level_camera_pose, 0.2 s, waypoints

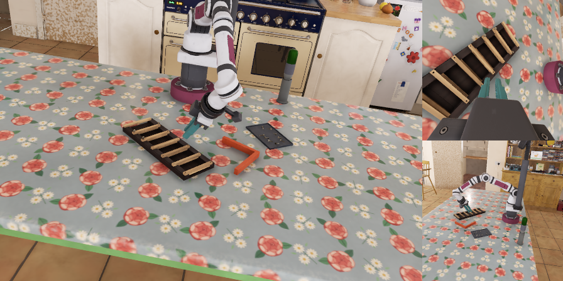R -1 581 1004, -37 82 43, 13 -42 90, 12. Camera 644, 6 51 86, 99 -12 0
R500645501463582543513458590012

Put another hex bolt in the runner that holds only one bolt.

R511646503464581546485447583012
